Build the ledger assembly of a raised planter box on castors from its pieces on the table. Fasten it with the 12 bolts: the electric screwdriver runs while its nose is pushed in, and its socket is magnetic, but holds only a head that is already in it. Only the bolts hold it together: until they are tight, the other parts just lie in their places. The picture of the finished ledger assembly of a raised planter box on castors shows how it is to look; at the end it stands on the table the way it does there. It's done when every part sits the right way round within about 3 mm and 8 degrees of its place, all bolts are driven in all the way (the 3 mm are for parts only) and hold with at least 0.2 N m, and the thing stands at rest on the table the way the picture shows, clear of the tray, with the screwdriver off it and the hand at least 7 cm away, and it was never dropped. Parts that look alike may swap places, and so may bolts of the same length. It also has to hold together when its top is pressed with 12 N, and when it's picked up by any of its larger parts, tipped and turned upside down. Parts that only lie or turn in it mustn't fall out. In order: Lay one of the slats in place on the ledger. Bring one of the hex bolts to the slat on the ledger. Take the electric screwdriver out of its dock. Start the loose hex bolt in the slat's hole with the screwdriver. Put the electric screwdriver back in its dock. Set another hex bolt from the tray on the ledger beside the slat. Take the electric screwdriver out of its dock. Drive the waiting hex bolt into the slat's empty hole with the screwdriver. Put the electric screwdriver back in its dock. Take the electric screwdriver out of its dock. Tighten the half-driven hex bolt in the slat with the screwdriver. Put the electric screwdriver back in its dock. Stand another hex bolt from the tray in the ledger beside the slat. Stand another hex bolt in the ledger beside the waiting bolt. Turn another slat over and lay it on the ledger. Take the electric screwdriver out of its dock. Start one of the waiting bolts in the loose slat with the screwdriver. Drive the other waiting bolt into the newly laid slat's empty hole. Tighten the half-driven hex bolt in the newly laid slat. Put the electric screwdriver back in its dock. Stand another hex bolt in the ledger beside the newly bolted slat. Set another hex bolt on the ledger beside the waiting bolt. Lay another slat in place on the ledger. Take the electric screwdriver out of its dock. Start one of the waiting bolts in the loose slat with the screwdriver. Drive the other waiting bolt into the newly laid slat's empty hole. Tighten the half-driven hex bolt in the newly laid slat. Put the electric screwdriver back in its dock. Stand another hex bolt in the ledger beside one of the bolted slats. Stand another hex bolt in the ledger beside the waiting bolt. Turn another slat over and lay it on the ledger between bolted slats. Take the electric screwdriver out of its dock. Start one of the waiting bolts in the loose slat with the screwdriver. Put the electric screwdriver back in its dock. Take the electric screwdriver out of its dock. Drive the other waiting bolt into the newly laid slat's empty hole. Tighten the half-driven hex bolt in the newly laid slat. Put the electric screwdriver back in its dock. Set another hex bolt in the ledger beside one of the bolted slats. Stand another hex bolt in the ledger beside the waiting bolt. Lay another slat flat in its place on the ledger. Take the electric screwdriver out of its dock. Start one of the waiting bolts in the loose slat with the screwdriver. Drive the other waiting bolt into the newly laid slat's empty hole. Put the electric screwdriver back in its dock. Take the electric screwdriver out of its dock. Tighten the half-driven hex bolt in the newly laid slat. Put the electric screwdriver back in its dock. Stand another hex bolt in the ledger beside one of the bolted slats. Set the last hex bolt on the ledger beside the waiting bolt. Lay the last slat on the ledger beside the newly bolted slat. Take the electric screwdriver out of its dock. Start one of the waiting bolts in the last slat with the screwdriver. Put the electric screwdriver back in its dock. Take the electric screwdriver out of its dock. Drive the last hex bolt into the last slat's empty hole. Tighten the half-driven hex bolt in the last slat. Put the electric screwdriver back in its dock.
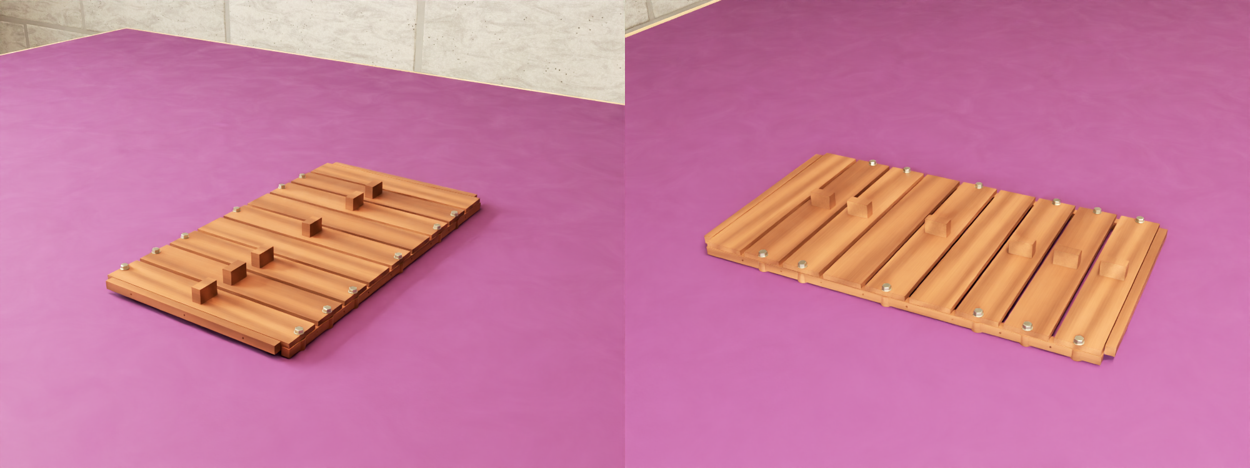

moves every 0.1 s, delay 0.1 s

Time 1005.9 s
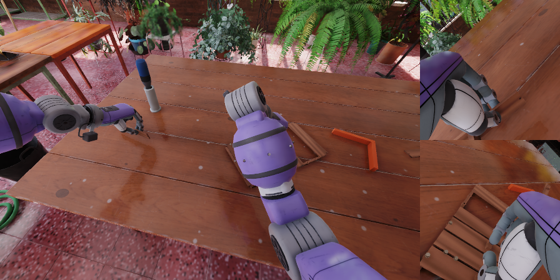C550 R547597340506600502592494540004t517533606i518561608m507544574r490541566e546584267 L439601353512598517445521419000t516460623i523444625m506447625r490457555e383527270 E513550

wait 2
Rt500498502i499502503
Rt501491510i498511512
Rt501475518i497528517
Rt500463515i497537511
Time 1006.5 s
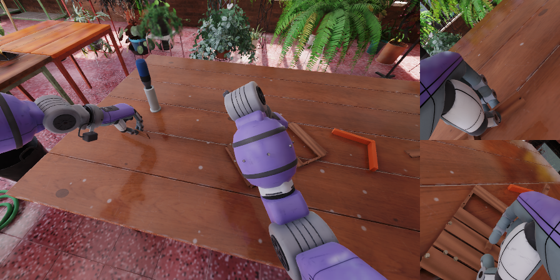C550 R547597341506600502592494540009t517530609i517565613m507544574r490541566e546584267 L439601353512598517445521419000t516460623i523444625m506447625r490457555e383527270 E513550

Rt498466507i500531503
Rt497479499
Rt498491498
hold
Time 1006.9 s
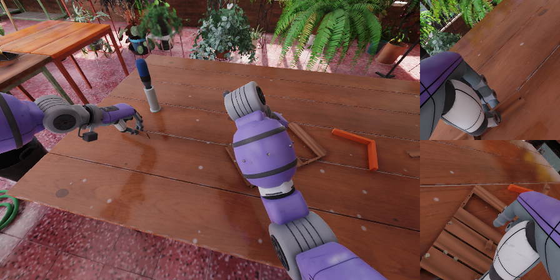C550 R547597341506600502592494540070t516490624i515605624m507544574r490541566e546584267 L439601353512598517445521419000t516460623i523444625m506447625r490457555e383527270 E513550

Li500505498
hold
hold
hold
hold
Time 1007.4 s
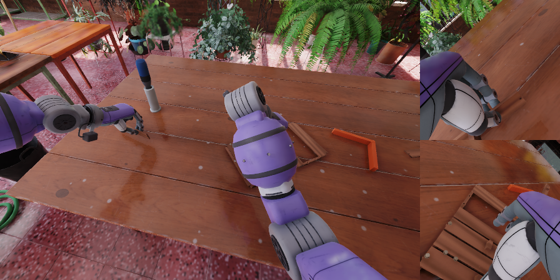C550 R547597341506600502592494540072t515488623i515606624m507544574r490541566e546584267 L439601353512598517445521419000t516460623i524444625m506447625r490457555e383527270 E513550

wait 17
Lm499507496
Lt501489496
hold
hold
Lm500506497
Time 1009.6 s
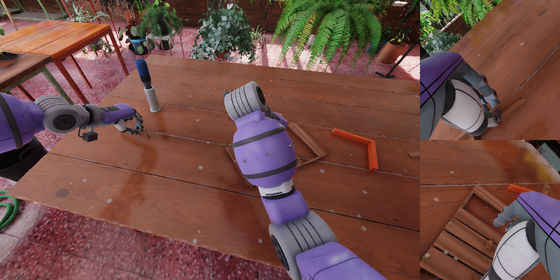C550 R547597341506600502592494540072t515488623i515606624m507544574r490541566e546584267 L439601353512598517445521419000t517460623i524444625m506447624r490457555e383527270 E513550

hold
Lt500489496
hold
hold
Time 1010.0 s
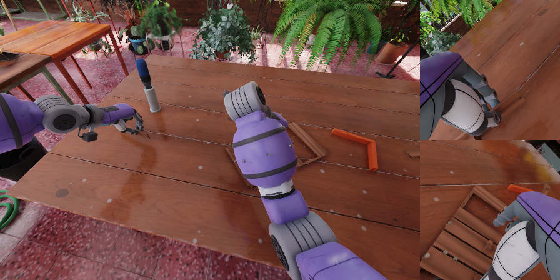C550 R547597341506600502592494540072t515488623i515606624m507544574r490541566e546584267 L439601353512598517445521419000t517460623i524444625m506447625r490457555e383527270 E513550

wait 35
Lt499489496
hold
hold
Lt500489496
hold
hold
hold
Li499506498
hold
